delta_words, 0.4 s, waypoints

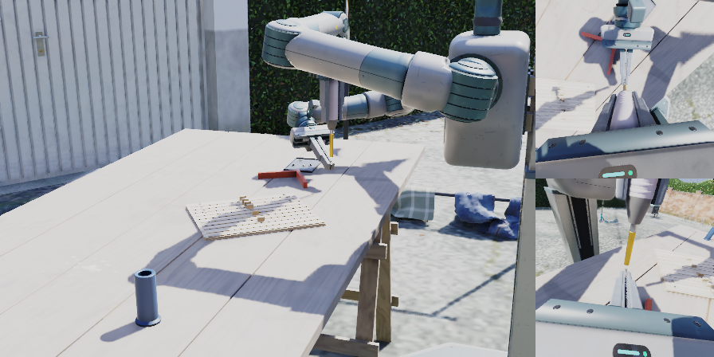R 172 549 1930, 31 41 -86, -94 0 -34, 2. L 177 402 1918, 0 100 0, 86 0 51, 35. Base. Camera 618, 0 29 96, 100 2 0

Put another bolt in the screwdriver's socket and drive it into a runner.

R left 1 away 2 tipaway 0 close 2 L left 1 down 10 close 35 B500500500
